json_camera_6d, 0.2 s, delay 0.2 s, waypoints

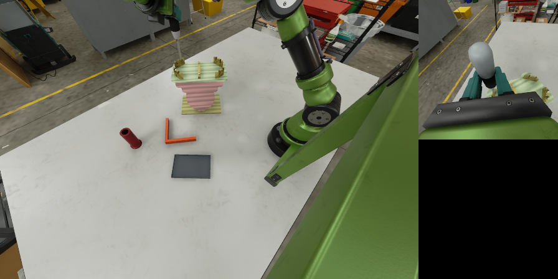R -120 -407 452, 22 -45 87, 97 22 -13, 32. Camera 1291, 0 -51 -86
{"arm": {"position": [-0.120, -0.407, 0.452], "rotation": [0.135, -0.868, -0.478, 0.967, 0.221, -0.127], "gripper": 0.032}}

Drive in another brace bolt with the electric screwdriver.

{"arm": {"position": [-0.120, -0.399, 0.460], "rotation": [0.135, -0.872, -0.470, 0.967, 0.220, -0.131], "gripper": 0.022}}
